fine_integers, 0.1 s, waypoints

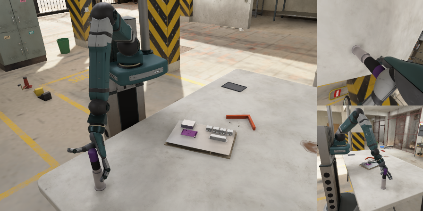R 461 -442 137, 5 -85 -52, 67 41 -62, 96, tips 17 -36 108, 21 129 107, 4 130 108. Base. Camera 1281 -623 815, -74 48 -48, 56 83 -4
46115,-44242,13695,8443,22904,-12583,9600,1739,-3598,10792,2085,12949,10663,414,12981,10843,0,0,0

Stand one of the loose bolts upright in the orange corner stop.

45995,-44089,13684,8314,22916,-12601,9600,1539,-3598,10592,2076,12957,10652,416,13086,10865,4,0,1
